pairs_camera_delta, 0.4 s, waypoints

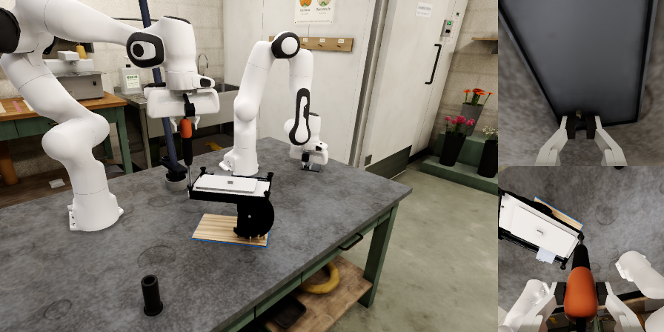R -185 -116 863, 0 92 38, -93 14 -33, 34. L 308 2 1568, -2 91 41, 85 23 -47, 12. Camera 649, 2 -91 -41

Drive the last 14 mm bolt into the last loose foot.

R: position x=+0 y=+0 z=+0 rotation rx=-0.2 ry=-0.2 rz=+0.5 grip=-34 | L: position x=-2 y=+1 z=-1
